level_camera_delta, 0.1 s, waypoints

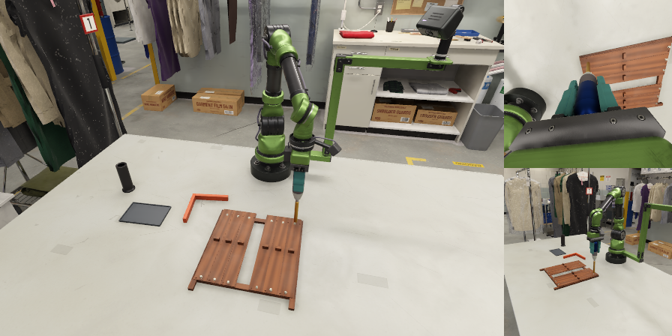R 129 514 676, 2 100 -1, -23 -1 -97, 34. Camera 691, -1 56 83, 100 2 0

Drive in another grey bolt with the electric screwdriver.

R500504502500500500490
